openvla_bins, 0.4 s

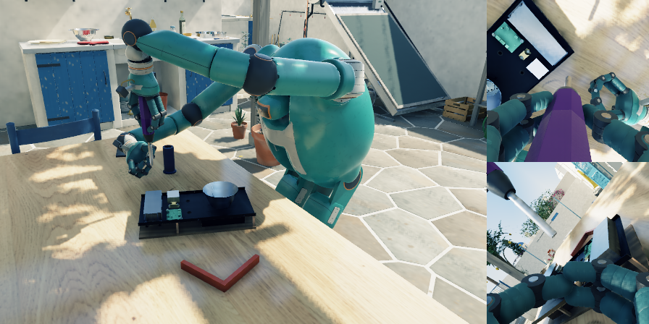R -291 9 1185, 52 33 -79, -55 84 -1, 0, tips 0 -5 128, 12 5 129, -12 4 130. L -257 -103 1043, -4 84 55, -84 -32 44, 22, tips 0 19 144, 12 -21 146, -12 -19 146. Base. Camera 590, 1 -92 -39

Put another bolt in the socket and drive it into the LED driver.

128 128 128 128 128 128 0 128 128 128 128 128 128 128 128 128 105 109 153 142 129 129 14 128 128 128 128 128 128 128 128 128 128 128 128
